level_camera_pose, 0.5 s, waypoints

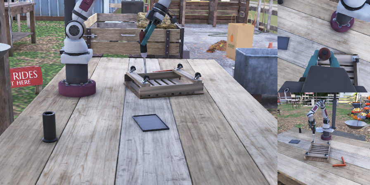R 21 232 1568, -46 87 -16, -28 3 96, 29. Camera 475, 1 28 96, 100 -2 0
R505558642454587484472503596029

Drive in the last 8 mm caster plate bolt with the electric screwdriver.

R506561635445582483472501596000
